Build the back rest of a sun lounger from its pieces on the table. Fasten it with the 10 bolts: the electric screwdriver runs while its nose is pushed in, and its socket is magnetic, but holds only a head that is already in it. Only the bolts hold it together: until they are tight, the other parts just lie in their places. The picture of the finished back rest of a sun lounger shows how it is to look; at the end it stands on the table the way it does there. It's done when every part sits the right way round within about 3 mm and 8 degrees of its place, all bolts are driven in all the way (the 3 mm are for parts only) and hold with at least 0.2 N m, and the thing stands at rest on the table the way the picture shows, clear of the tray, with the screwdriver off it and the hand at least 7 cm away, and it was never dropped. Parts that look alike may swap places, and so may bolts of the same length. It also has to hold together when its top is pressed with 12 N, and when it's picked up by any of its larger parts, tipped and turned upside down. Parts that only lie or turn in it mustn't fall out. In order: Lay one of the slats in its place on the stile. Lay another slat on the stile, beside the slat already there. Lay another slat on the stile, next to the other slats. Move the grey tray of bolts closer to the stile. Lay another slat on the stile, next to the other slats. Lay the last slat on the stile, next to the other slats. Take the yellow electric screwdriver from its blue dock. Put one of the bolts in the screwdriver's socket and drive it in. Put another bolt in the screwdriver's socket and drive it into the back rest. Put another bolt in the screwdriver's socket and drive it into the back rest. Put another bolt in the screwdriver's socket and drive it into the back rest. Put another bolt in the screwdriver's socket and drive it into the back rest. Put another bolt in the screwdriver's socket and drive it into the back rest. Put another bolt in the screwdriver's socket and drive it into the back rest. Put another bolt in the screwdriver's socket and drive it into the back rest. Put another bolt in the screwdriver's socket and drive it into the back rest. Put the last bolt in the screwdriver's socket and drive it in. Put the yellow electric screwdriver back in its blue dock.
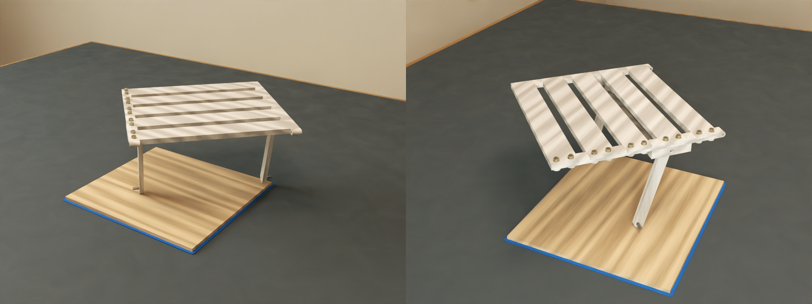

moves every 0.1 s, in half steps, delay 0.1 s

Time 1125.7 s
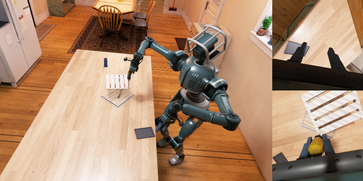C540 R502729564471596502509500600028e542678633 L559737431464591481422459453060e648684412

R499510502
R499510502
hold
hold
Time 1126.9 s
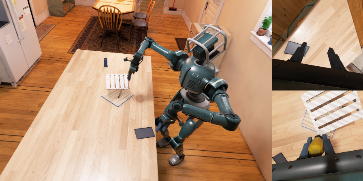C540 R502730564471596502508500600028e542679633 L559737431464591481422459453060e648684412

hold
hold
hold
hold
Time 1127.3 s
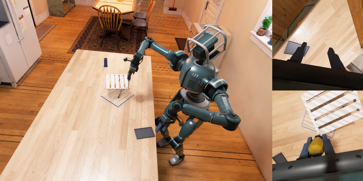C540 R502730564471596502508500600028e542679633 L559737431464591481422459453060e648684412

hold
hold
hold
hold
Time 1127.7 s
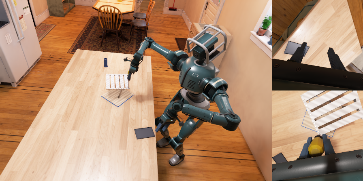C540 R502730564471596502508500600028e542679633 L559737431464591481422459453060e648684412

hold
hold
hold
hold
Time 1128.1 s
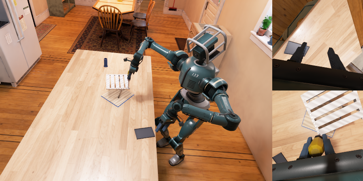C540 R502730564471596502508500600028e542679633 L559737431464591481422459453060e648684412

hold
hold
hold
hold
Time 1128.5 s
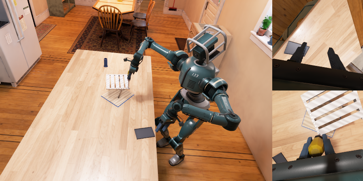C540 R502730564471596502508500600028e542679633 L559737431464591481422459453060e648684412

hold
hold
hold
hold
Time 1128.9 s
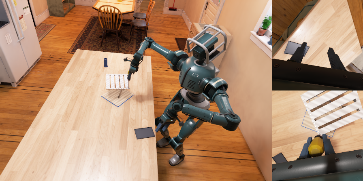C540 R502730564471596502509500600028e542679633 L559737431464591481422459453060e648684412

hold
hold
hold
R499508502
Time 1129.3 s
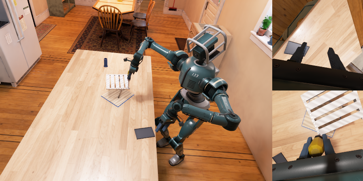C540 R502730564471596502509500600028e542679633 L559737431464591481422459453060e648684412

hold
R497510501
hold
hold
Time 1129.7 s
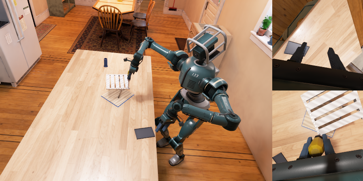C540 R502730564471596502508500600028e542679633 L559737431464591481422459453060e648684412

R499510502
hold
R499510502
hold
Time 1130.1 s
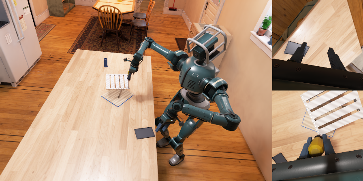C540 R502731564471596502508500600028e542679633 L559737431464591481422459453060e648684412

R499510502
hold
R497510501
hold
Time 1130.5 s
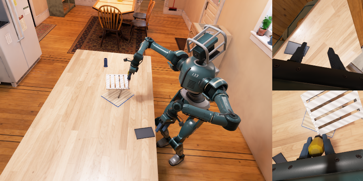C540 R502731564471596502508500600028e542679633 L559737431464591481422459453060e648684412

hold
R499510502
hold
hold
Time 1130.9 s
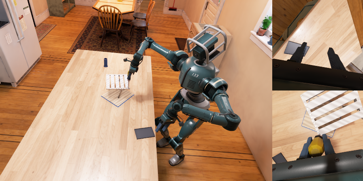C540 R502731564471596502508500600028e542679633 L559737431464591481422459453060e648684412

hold
hold
hold
hold
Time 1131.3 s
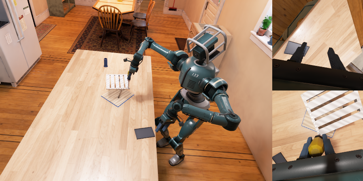C540 R502731564471596502508500600028e542679634 L559737431464591481422459453060e648684412

hold
hold
hold
hold
